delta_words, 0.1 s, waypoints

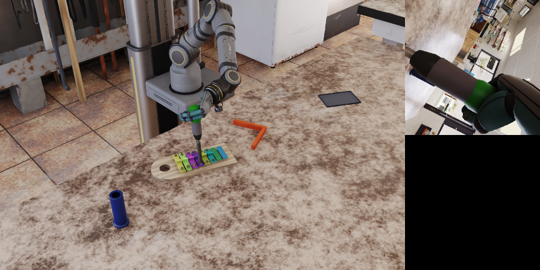R -87 752 1159, -94 26 -22, 18 -16 -97, 0, tips 12 36 101, 18 40 103, 4 36 101. Base. Camera 967, -2 58 82, 100 3 0

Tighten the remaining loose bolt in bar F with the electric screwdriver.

R down 4 away 1 tipaway 0t507518492i498477484m501499499 B500501500
